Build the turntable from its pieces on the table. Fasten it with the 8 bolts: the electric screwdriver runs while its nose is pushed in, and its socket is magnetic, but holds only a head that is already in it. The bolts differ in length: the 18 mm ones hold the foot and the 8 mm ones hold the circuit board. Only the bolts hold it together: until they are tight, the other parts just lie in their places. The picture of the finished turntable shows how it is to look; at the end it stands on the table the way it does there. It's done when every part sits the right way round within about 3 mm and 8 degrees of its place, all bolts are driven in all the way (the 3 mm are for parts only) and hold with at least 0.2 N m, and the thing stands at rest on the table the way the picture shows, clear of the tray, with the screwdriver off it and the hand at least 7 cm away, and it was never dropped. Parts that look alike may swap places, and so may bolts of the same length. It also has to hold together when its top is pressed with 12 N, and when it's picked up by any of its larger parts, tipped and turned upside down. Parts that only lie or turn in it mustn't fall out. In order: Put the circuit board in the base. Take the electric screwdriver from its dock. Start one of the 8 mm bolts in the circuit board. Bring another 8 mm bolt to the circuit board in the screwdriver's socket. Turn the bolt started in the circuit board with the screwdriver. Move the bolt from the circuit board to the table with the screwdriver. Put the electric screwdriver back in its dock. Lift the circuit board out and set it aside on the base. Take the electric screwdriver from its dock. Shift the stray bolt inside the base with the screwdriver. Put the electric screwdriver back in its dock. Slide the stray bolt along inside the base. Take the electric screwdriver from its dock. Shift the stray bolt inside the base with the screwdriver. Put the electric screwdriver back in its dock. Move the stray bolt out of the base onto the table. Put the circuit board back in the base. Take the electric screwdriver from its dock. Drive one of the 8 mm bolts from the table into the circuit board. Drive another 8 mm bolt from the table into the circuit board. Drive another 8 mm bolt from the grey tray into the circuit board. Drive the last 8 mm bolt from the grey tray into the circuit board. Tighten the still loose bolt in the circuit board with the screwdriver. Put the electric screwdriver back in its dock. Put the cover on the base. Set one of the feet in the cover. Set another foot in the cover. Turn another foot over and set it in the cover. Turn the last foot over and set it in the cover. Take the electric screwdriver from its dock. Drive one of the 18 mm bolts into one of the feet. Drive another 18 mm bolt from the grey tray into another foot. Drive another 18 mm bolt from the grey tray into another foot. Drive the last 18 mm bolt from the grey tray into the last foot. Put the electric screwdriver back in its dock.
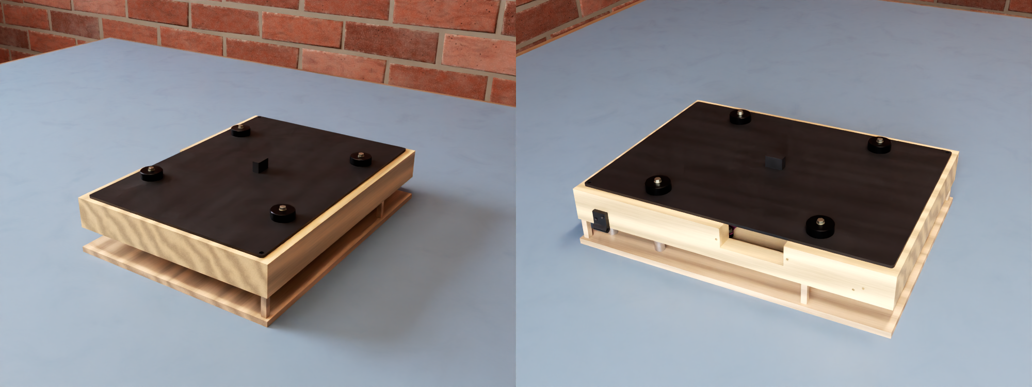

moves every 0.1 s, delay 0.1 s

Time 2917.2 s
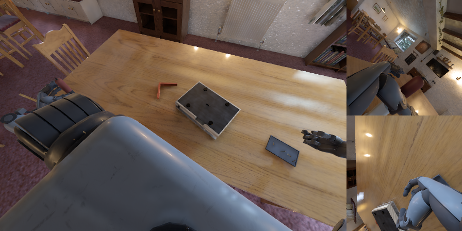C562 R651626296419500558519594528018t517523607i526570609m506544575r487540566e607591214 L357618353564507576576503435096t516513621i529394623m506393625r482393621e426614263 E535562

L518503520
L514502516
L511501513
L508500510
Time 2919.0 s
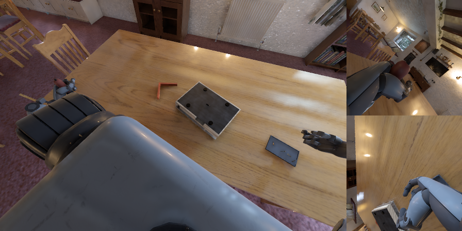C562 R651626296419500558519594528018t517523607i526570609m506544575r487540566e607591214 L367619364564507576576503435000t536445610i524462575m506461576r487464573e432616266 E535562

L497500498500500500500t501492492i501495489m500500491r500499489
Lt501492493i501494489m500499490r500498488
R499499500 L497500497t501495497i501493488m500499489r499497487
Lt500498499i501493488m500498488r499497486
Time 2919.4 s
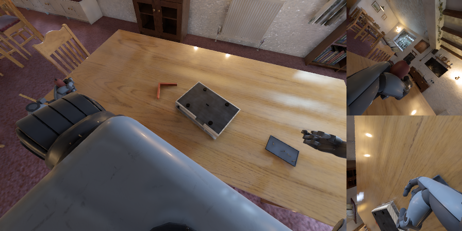C562 R651626296419500558519594528018t517523607i526570609m506544575r487540566e607591214 L367619364565506576576503435000t538441605i524462573m506462574r488466571e431616266 E535562

Li501492487m500497487r499496485
Lt499497498i501491487m500497486r499495485
Li501490486m500496486r499493485
Lm500495485r499492484
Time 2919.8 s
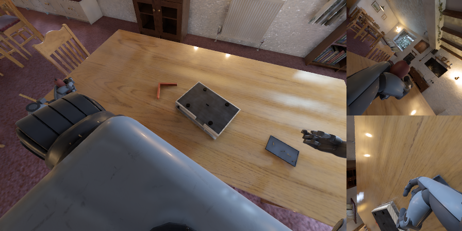C562 R651626296419500558519594527018t517523607i526570609m506544575r487540566e607591214 L367619364565505576576503435000t538442605i524463572m506463573r488467569e431616266 E535562

Li501490486
Li501491485m500494484r499492484
R500499498 L497500497r499492484
Lm500494484r499492484
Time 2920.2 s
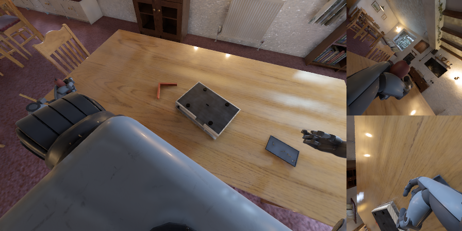C562 R651626296419500558519594527018t517523607i526570609m506544575r487540566e607591214 L367619364565505576576503435000t538443605i524464572m506464572r488468567e431616266 E535562

Lm500494484r499492484
Lr499492484
Lm500494484r499492484
Lr499492484
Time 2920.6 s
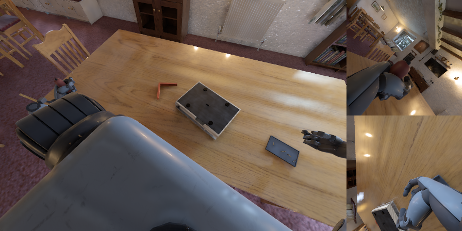C562 R651626296419500558519594527018t517523607i526570609m506544575r487540566e607591214 L367619364565505576576503435000t538443605i524464571m506464571r488468567e431616266 E535562

hold
hold
Li501490486
Lm500493484
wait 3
Lr499492484
hold
Lm500494483
hold
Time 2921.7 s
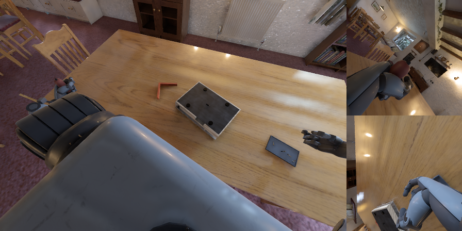C562 R651626296419500558519594527018t517523607i526570609m506544575r487540566e607591214 L367619364565505576576503435000t538443605i524464571m506464571r488469566e431616266 E535562

hold
Li501490486
Lm500493484
hold
hold
hold
hold
hold
hold
hold
hold
hold
hold
hold
hold
Lr499491485
hold
hold
Lm500493485
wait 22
Rt500505501i499495500
Rt500510501 L496498496
Rt500505500i499495500 L497494496
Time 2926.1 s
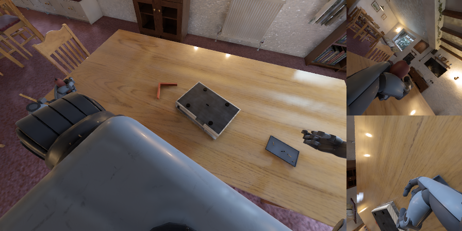C562 R651626296419500558519594527014t517525608i526568609m506544575r487540566e607591214 L367619364565505576576503435000t538443605i524464571m506465571r488469566e431616266 E535562

Ri499495500 L497488495
Ri499495500 L497481496
Rt501500500 L498474498
Rt500502500 L499468499
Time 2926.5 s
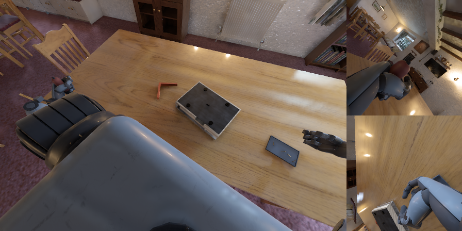C562 R651626296419500558519594528007t517529607i525561609m506544575r487540566e607591214 L367613364565504576576502435000t538444605i524464571m506465571r488469566e431616265 E535562

Rt500499500 L498464498
Rt500502499i500497498m500500499 L498462498
Rt501505498i500494497m500500497r500500497 L499461498
Rt501508497i500493496 L504464499498502503500
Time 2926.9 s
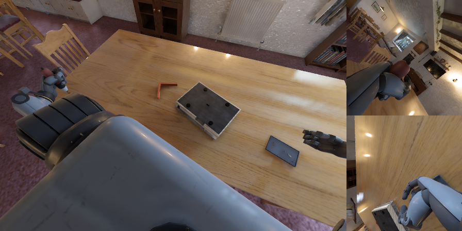C562 R651626296419500558519594527006t517529607i525560609m506544575r487540566e608591214 L367600364565504576576502435000t538444605i524464571m506465571r488469566e430615264 E535562

Ri500496498m500500497r500500497 L514471500499506502500m500492486r499491486
Rt499498502i500505503m500500503r500500503 L526479501499510501500
Rt499496503m500500503 L536487501500514500500
L542493500501516500500
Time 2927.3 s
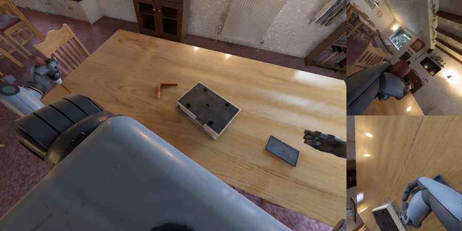C562 R651626296419500558519594528000t518535606i525557608m506544573r487540565e608591214 L376587364573505569569502427000t538444605i524464571m506465571r488469565e428614262 E535562

L544496501501518500500
R500500500i500501500 L545496502500519500500i501489487e503502505
L547497503500519499500
L549497503501519499500
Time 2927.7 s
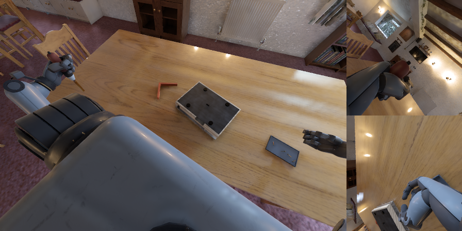C562 R651626296419500558519594528004t517532608i525560609m506544575r487541567e608591214 L396586364588503547547502412000t538443605i524464571m506465571r488469565e430615263 E535562

L549496503501518499500
L548495503500519499500
L546495502500519500500
L546496502501519500500
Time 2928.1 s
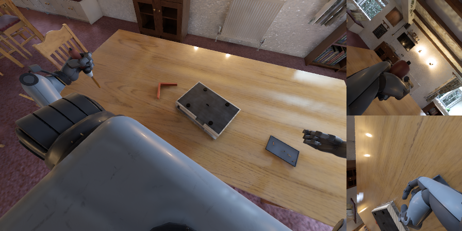C562 R651626296419500558519594528004t517532608i525560609m506544575r487541567e607591214 L418584365598501521521502402000t538443605i524464571m506465571r488469565e431615266 E535562

L548497503501518499500r499490487
L549497503500518499500
L550498504500519499500
L549499504500518500500
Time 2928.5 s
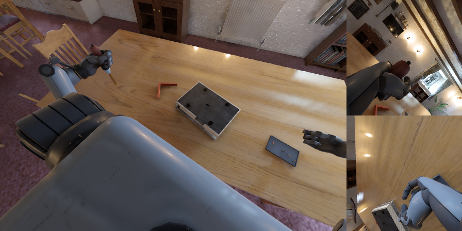C562 R651626296419500558519594528004t517532608i525560609m506544575r487541567e608591214 L436583365600498496496503400000t538443605i524464571m506465571r488469565e432616270 E535562

L548498502500517500500
L547496497500517500500
L544496490500515500500
L542496482500513500500e499500495
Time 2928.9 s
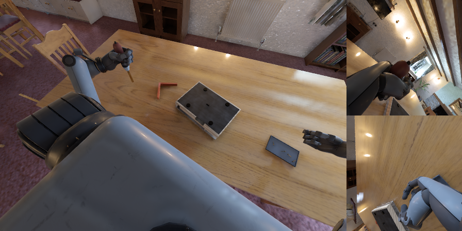C562 R651626296419500558519594527004t517532608i525560609m506544575r487541567e608591214 L460583365594497466466503406000t538443605i524464571m506465571r488469565e435616277 E535562

L541496476500511500500
L539498474500510501500r499490488e496500486
L541500474500510501500e491498487
L541500475501510501500
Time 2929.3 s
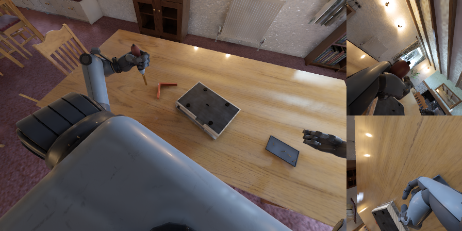C562 R651626296419500558519594528004t517532608i525560609m506544575r487541567e607591214 L479582354587496451451502413000t538443605i524464571m506465571r488469566e433616271 E535562

L540499476501510501500e491497494
L540499475500510501500e489496496
L539500473500510500500
L539500472501510500500
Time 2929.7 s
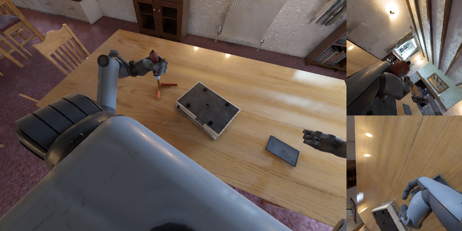C562 R651626296419500558519594528004t517532608i525560609m506544575r487541567e607591214 L497582342578496437437502422000t538443605i524464571m506465571r488469566e432616269 E535562

L539500471501510501500
L539500472500510501500
L540500473500510501500i501490486
R500500499499500498500 L540499473501510501500e503501509
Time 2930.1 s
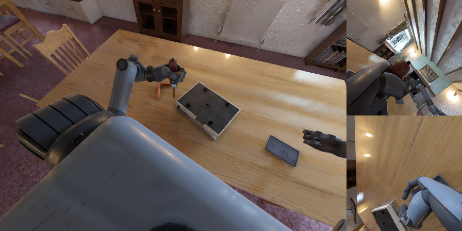C562 R651626296419500558519594528004t517532608i525560609m506544575r487541567e607591214 L512582331568496427427502432000t538443605i524464571m506465571r488469566e434617269 E535562

R500502497498499495500 L539500472501510501500e496498513
R500505494496498490500 L539501471501510501500
R501508491493496483500 L540501472501510500500
R501510488491495477500 L540501474501509500500
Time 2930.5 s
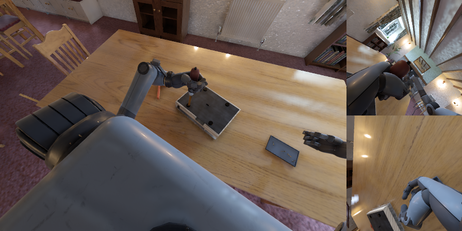C562 R651629294418512556530592523004t517532608i525560609m506544575r487541567e607592209 L532583317553496415415503447000t538443605i524464571m506465571r488469565e438617275 E535562

R500512487491495473500 L539500476501509501500
R499513486491494472500 L539498476501510501500
R498514486491494472500 L540498474501510501500
R498515486491494471500 L541498473501509501500e523499521
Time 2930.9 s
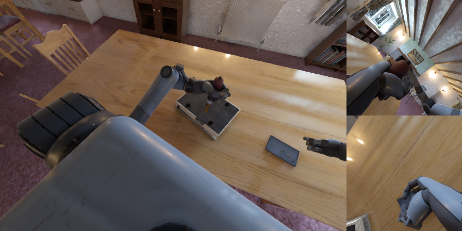C562 R652636288427552544563576515004t517532608i525560609m506544575r487541567e604594197 L549583305539496408408503461000t538443605i524464571m506465571r488469565e447618282 E535562

R497516486492494471500 L542498472501509500500e521496526
R497515486493495471500 L541499473501509500500
R496515486494494471500 L541499473501510501500e527492529
R496515486495494472500 L540499473501509501500
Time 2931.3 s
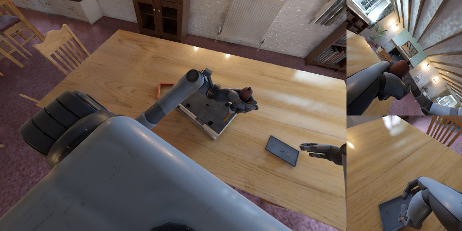C562 R652644281455584531589542515004t517532608i525560609m506544575r487541567e599596185 L567582292523495403403503477000t538443605i524464571m506465570r488469565e459616294 E535562

R496515487496495473500 L537499475501508500500e528489524
R496513489497496478500 L530499478501507500500e522487526
R497509492498497485500 L521500486501504501500e514487523
R499506496499498491500 L512500494501501500500e507491516
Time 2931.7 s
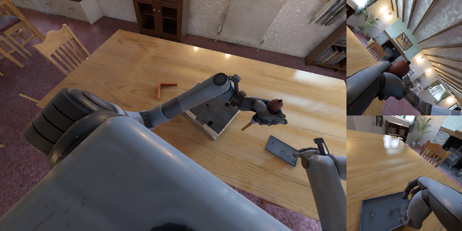C562 R651650276484596523597511520004t517532608i525560609m506544575r487541567e593597178 L580582282511496401401503489000t538443605i524464571m506465570r488469565e467612301 E535562

L505499499501500500500
R500501499
hold
L499499500501499500500
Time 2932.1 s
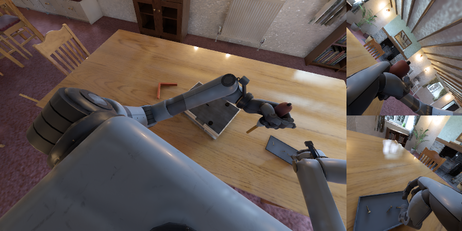C562 R651652275491597522598504522004t517532608i525560609m506544575r487541567e592598176 L583582280509496401400502491000t538443605i524464571m506465570r488469565e470610305 E535562

hold
hold
L500499500501500500500
hold
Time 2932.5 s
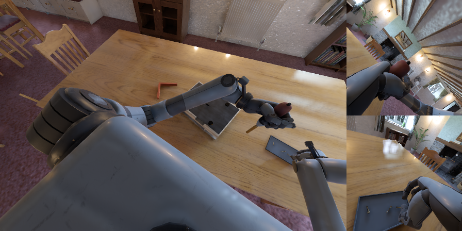C562 R651652275491597522598504522004t517532608i525560609m506544575r487541567e592598176 L583582280510496401401502490000t538443605i524464571m506465570r488469565e469610305 E535562

hold
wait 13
R500503500
R500507501500501499500
R500512501
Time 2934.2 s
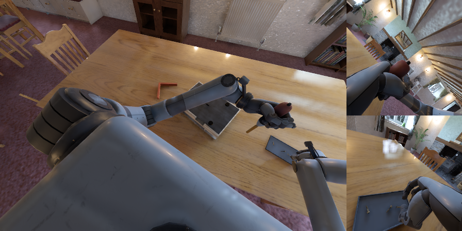C562 R652653275492597522598503521004t517532608i525560609m506544575r487541567e591599177 L583582280510496401401502490000t538443605i524464571m506465570r488469565e469610305 E535562

R499517501500502500500
R499518500
R500515500
R500510501
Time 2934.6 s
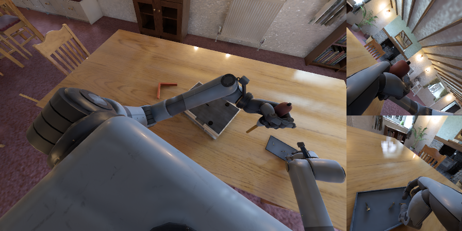C562 R652660275492597522598503519004t517532608i525560609m506544575r487541567e589601179 L583582280510496401401502490000t538443605i524464571m506465570r488469565e469610305 E535562

R500506500
R499503500
R500502500
R500502500
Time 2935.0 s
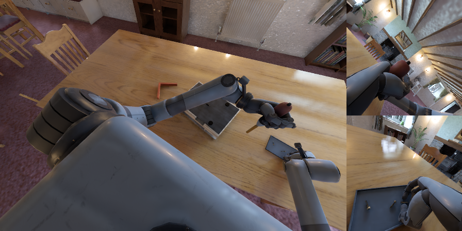C562 R652662275493597522598503519003t517532607i525560609m506544575r487541567e589602180 L583582280510496401401503490000t538443605i524464571m506465570r488469565e470610305 E535562

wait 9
Rt500502501i500498500
Rt500504501i500495500
hold
Rt500503500i500495500
